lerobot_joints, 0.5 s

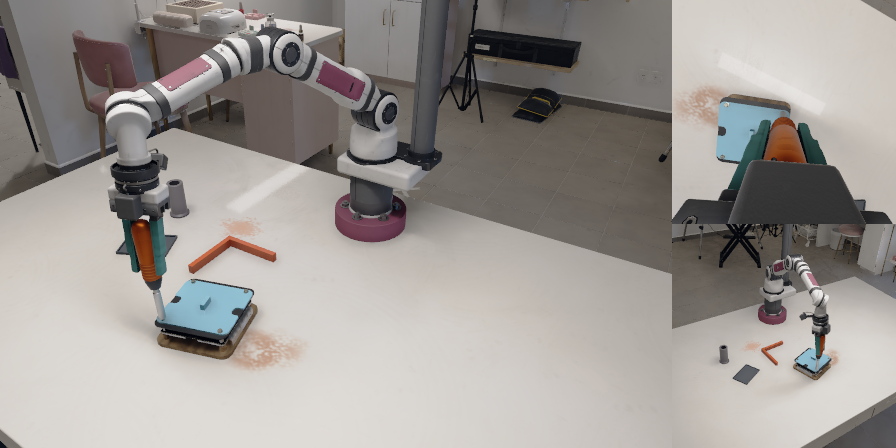R joints 13 51 54 -18 81 -59, 546 -109 930, 13 6 -99, 35 -94 -1, 31. Camera 973 529 1455, -71 -46 -53, -54 84 0
{"j1.pos": 13.4, "j2.pos": 51.0, "j3.pos": 54.3, "j4.pos": -17.9, "j5.pos": 81.1, "j6.pos": -58.8, "grip.pos": 39}

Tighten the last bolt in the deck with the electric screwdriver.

{"j1.pos": 13.2, "j2.pos": 51.0, "j3.pos": 55.6, "j4.pos": -17.5, "j5.pos": 79.3, "j6.pos": -58.1, "grip.pos": 0}
